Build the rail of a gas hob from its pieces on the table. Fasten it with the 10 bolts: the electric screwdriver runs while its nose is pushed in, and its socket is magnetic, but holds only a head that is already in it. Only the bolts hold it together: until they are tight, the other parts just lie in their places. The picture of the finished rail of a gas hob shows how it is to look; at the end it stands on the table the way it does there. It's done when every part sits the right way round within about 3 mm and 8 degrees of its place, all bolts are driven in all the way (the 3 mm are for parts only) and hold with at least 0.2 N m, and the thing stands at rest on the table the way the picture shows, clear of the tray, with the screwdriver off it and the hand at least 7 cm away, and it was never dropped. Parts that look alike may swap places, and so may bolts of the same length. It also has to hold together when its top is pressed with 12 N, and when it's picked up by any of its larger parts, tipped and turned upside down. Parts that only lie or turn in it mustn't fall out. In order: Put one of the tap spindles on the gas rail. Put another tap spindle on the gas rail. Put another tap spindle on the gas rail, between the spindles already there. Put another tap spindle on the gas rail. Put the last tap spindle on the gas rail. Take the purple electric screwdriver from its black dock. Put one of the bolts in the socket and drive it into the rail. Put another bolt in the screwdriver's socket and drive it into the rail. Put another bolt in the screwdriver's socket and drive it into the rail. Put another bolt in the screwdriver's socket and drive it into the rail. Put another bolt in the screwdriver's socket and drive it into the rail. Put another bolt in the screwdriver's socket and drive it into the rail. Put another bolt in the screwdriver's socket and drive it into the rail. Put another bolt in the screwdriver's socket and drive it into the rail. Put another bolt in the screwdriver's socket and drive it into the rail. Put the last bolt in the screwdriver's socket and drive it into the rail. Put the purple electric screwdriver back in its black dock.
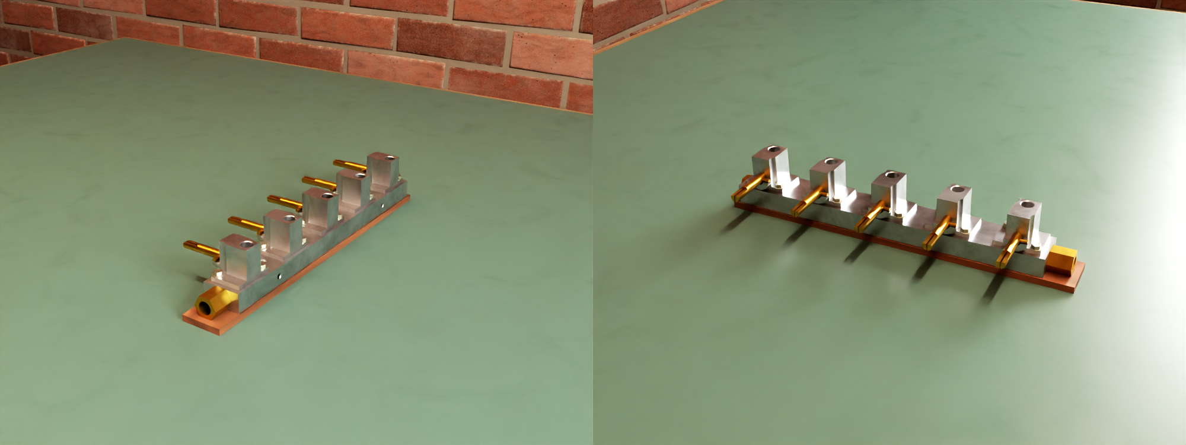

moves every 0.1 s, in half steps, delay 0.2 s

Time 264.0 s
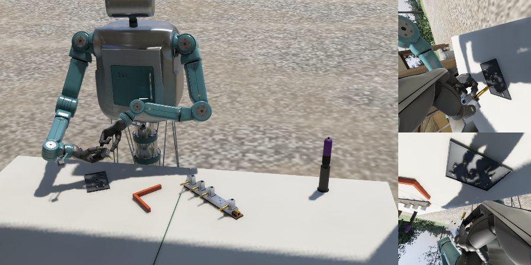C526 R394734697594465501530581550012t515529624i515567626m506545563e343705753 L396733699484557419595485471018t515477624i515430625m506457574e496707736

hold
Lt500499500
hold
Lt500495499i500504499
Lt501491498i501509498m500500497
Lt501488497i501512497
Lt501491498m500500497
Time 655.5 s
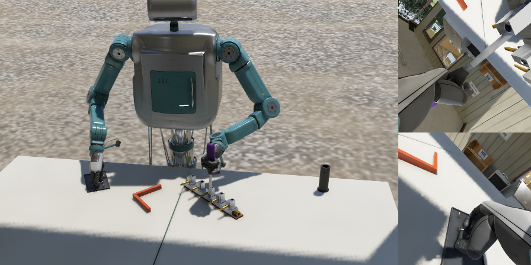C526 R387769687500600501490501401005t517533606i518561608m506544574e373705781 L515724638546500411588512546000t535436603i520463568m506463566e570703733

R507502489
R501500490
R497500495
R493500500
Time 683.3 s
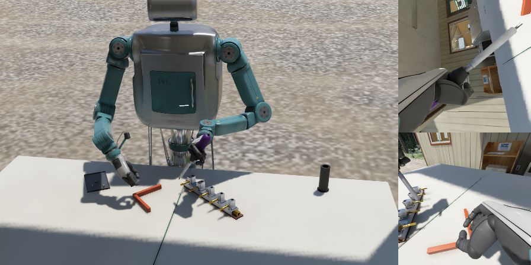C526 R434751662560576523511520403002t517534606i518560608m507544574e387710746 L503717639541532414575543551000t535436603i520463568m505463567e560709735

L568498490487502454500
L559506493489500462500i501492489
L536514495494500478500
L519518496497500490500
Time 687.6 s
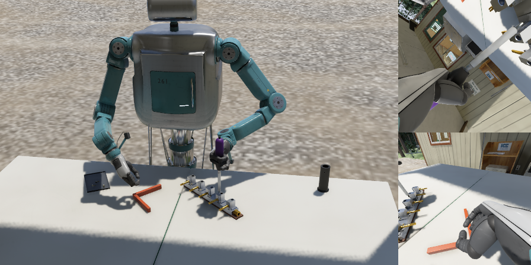C526 R434751662560576523511520403002t517534606i518560608m507544574e387710746 L523719636546499411588512546000t535436603i520463568m505463567e576699734

hold
hold
hold
hold
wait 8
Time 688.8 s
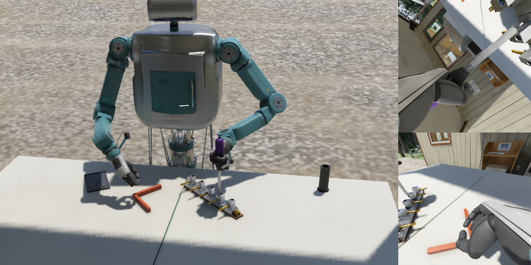C526 R434751662560576523511520403002t517534606i518560608m507544574e387710746 L523719636546499411588512546000t535436603i520463568m505463567e576699734

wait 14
Li502492490
hold
hold
hold
hold
hold
hold
hold
hold
Li501492489
Lm501490490
hold
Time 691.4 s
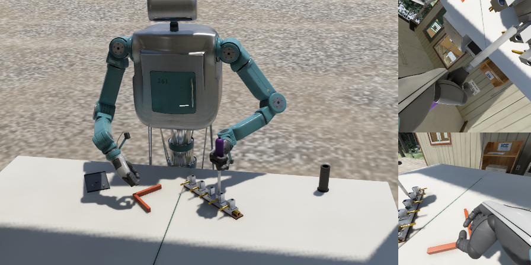C526 R434751662560576523511520403002t517534606i518560608m507544574e387710746 L523719636546499411588512546000t535436603i520463568m506463567e576699734

hold
hold
hold
hold
hold
hold
Lm500490490
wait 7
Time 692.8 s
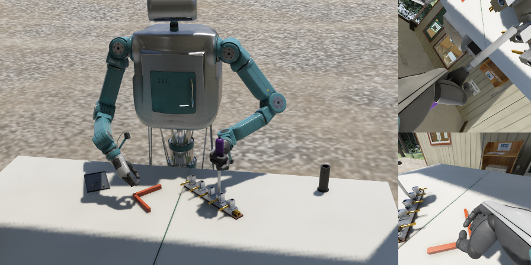C526 R434751662560576523511520403002t517534606i518560608m507544574e387710746 L523719636546499411588512546000t535436603i520463568m506463567e576699734

hold
hold
hold
hold
Lm500490491
hold
hold
hold
hold
hold
Lm500490490
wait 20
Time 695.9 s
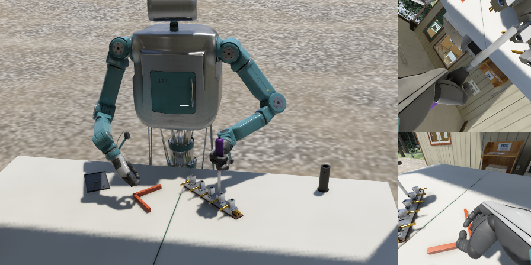C526 R434751662560576523511520403002t517534606i518560608m507544574e387710746 L523719636546499411588512546000t535436603i520463568m505463567e576699734

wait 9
L500500500
L501504502
L501508502
L502510499e501498495
L502508499
L502506499
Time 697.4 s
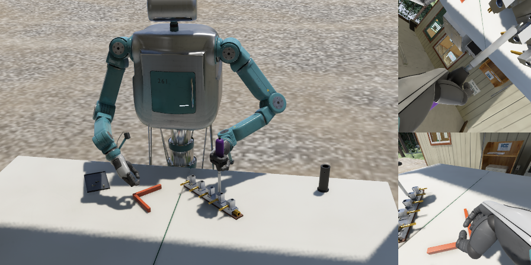C526 R434751662560576523511520403002t517534606i518560608m507544574e387710746 L523720636546499411588512546000t535436603i520463568m505463567e576699734

L500506500
L500506500m501491489
L500506500
hold
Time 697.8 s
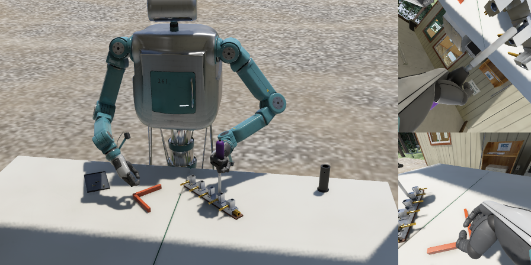C526 R434751662560576523511520403002t517534606i518560608m507544574e387710746 L524722636546499411588512546000t535436603i520463568m505463567e576699734

L500502500
L502502499m500490490
L502502499
L502504499
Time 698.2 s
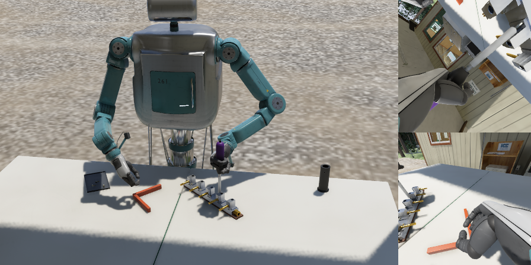C526 R434751662560576523511520403002t517534606i518560608m507544574e387710746 L524723636546499411588512546000t535436603i520463568m506463566e575699734

L500500500
hold
hold
hold
hold
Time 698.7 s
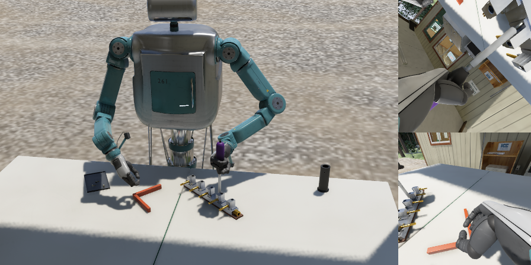C526 R434751662560576523511520403002t517534606i518560608m507544574e387710746 L524723636546499411588512546000t535436603i520463568m506463566e576699734

hold
Li501492490
hold
Lm500490491
L502500499
L502502499
hold
L502500499499500498500
L503500501
hold
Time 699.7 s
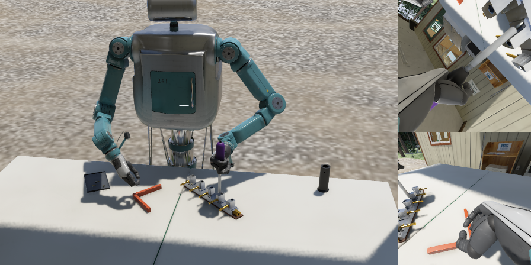C526 R434751662560576523511520403002t517534606i518560608m507544574e387710746 L524723636546499411588513546000t535436603i520463568m505463567e575699734

L501498502
L501500502
L499500503
L499502503
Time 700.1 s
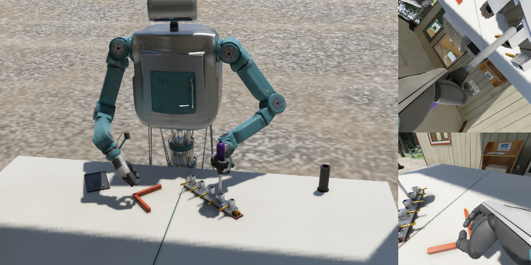C526 R434751662560576523511520403002t517534606i518560608m507544574e387710746 L524723636546498411588512546000t535436603i520463568m505463567e576699734

L497502502
hold
L497502499i501492489
L497502499
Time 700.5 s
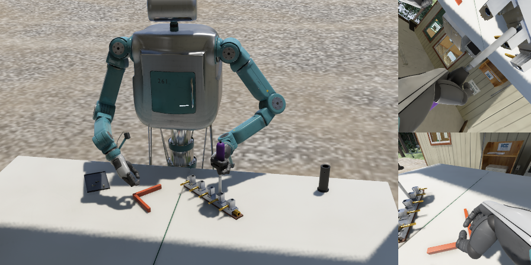C526 R434751662560576523511520403002t517534606i518560608m507544574e387710746 L524724637546498411588512546000t535436603i520463568m505463567e575700734

L497502499
L499500498
L500502496m500490490
hold
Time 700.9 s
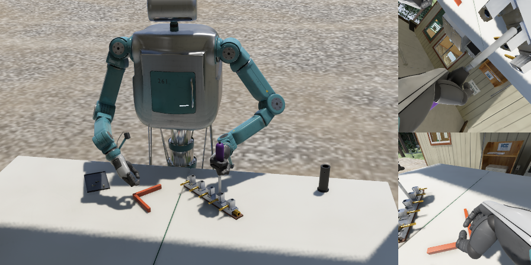C526 R434751662560576523511520403002t517534606i518560608m507544574e387710746 L523724636546498411588512546000t535436603i520463568m505463567e575700734

L501502497
L503502498
L504502500
L505502501
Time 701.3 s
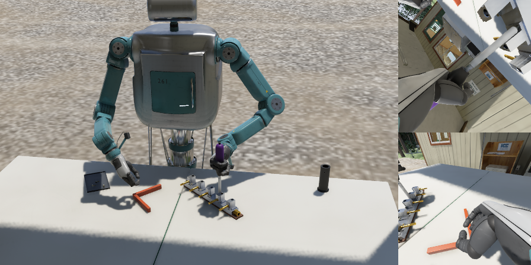C526 R434751662560576523511520403002t517534606i518560608m507544574e387710746 L523725636546498411588512546000t535436603i520463568m505463567e574700734

hold
L504502502
hold
L502500503i502492489
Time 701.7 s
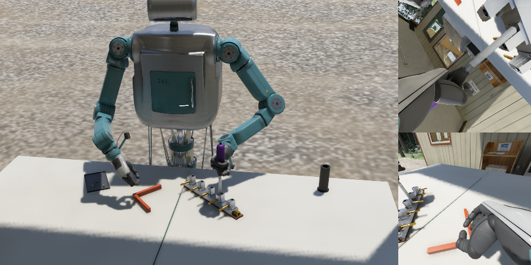C526 R434751662560576523511520403002t517534606i518560608m507544574e387710746 L524725636546499411588513546000t535436603i520463568m505463567e575700734

L500500504
L498500504m501490490
hold
L497500502
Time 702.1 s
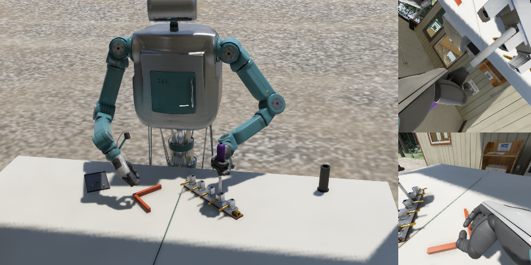C526 R434751662560576523511520403002t517534606i518560608m507544574e387710746 L524725637546499411588513546000t535436603i520463568m505463567e575700734

L496500500
L495500499
L498500497
L501500497m500490490
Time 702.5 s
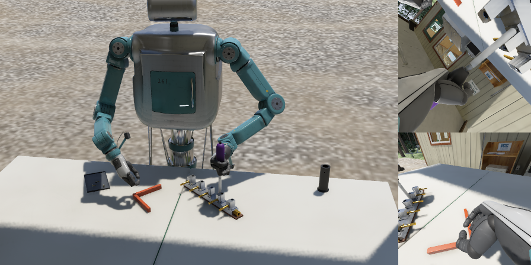C526 R434751662560576523511520403002t517534606i518560608m507544574e387710746 L524725637546498411588512546000t535436603i520463568m506463567e575700734

L503500498
hold
hold
L500500500
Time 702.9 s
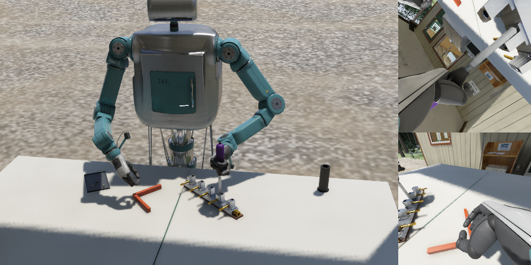C526 R434751662560576523511520403002t517534606i518560608m507544574e387710746 L524725636546498411588512546000t535436603i520463568m506463567e575700734

Le453540567
hold
Li501492489
hold
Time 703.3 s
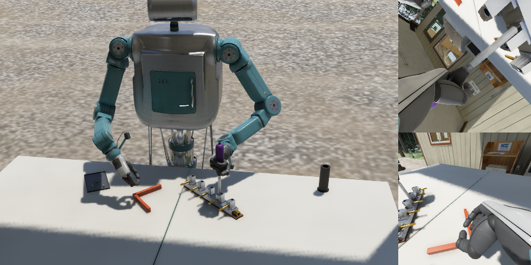C526 R434751662560576523511520403002t517534606i518560608m507544574e387710746 L524725636546499411588512546000t535436603i520463568m506463567e571703739

R497502502504504502500 L501502497
R488500507509510507500
R474502515516520511500 L500506500
R464506521525532515500 L500510500499500498500
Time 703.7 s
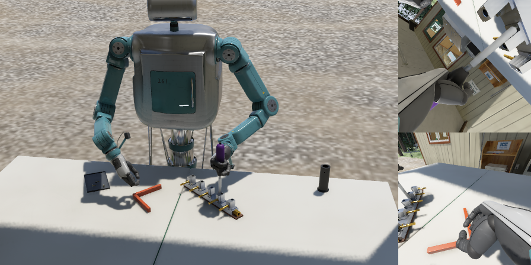C526 R434751663560577523509522403002t517534606i518560608m507544574e387710746 L524725636546499411588512546000t535436603i520463568m506463567e569705742

R458508527529538518500 L500510500
R455504531528540520500 L500508500
R454504532527540522500 L500508500i501492490
R454506529525542523500 L501508502
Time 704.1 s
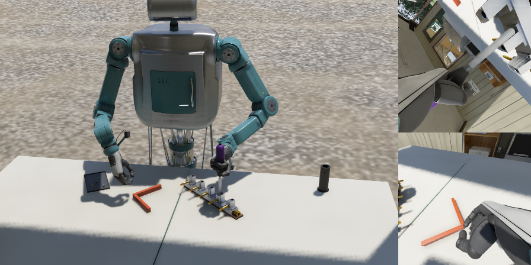C526 R426752668556579523483539409002t517534606i518560608m507544574e386710750 L524726636546499411588512546000t535436603i520463568m505463567e569705742

R454508532523544524500 L501508502
R452506533522546526500
R449508532518546527500 L500508500
R451510531513546527500
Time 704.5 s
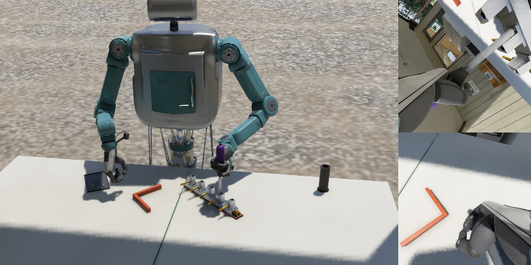C526 R415754674550584520449548429002t517534606i518560608m507544574e386711753 L524726636546499411588513546000t535436603i520463568m505463567e569705742

R451508531512546528500 L498508501m500490491
R450508534511548531500
R453510535508546533500
R457510534505544532500 L500508500
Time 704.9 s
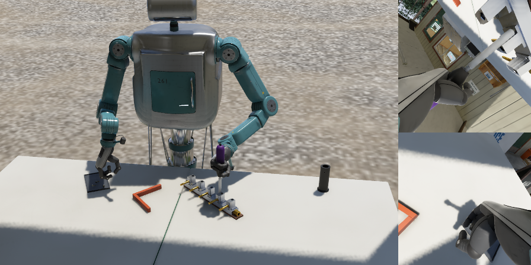C526 R403756681538591513419540457002t517534606i518560608m507544574e388712757 L524726636546499411588513546000t535436603i520463568m505463567e569705742

R459510533502542531500
R461508532500542532500
R460506531497540534500
R461504528497538534500 L501508502i502492489
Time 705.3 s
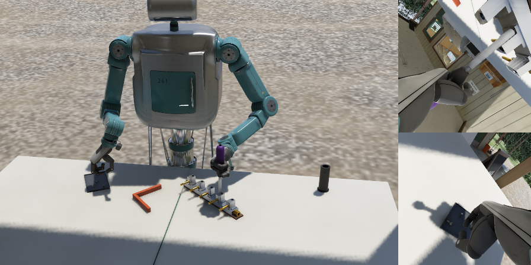C526 R393758689519598506403520488002t517534606i518560608m507544574e391714760 L524726636546499411588513546000t535436603i520463568m505463567e568705742

R471504522497528527500
R485504514498516517500 L500508500
R492502507500508507500 L498510501m501490490
hold
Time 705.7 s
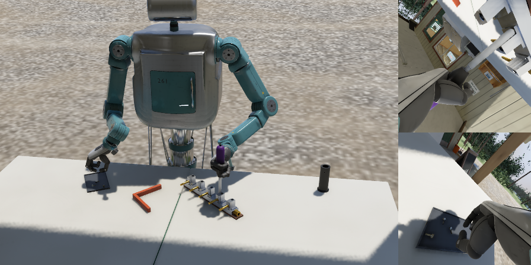C526 R385759694499600501401499512002t517534606i518560608m507544574e394714762 L524727636546499411588513546000t535436603i520463568m505463567e568705742

hold
hold
L498508501
hold
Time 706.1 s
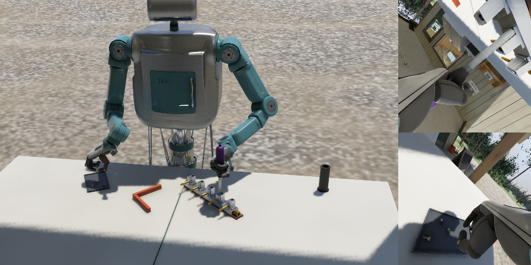C526 R384759694497600501401497515002t517534606i518560608m507544574e394715762 L524727636546499411588512546000t535436603i520463568m506463567e568705742

L499508503
hold
hold
hold
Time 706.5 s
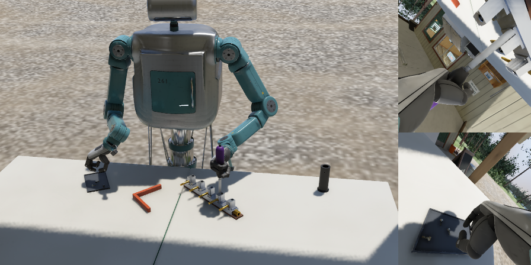C526 R384759694497600501401497514002t517534606i518560608m507544574e394715762 L524727636546499411588512546000t535436603i520463568m506463567e568706742

Lm500490490
hold
hold
Lm500490490
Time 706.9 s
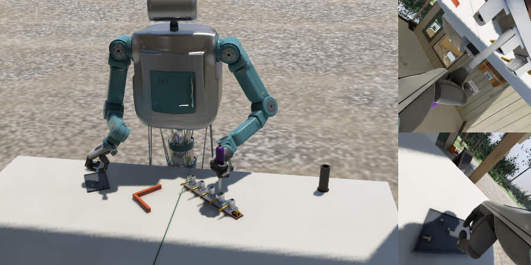C526 R384759694497600501401497514002t517534606i518560608m507544574e394715762 L524727636546499411588512546000t535436603i520463568m505463567e568706742

hold
hold
Li501492490
hold
hold
hold
Lm501490490
Li502492490
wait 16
Li501492490
hold
hold
Lm500490491
hold
hold
hold
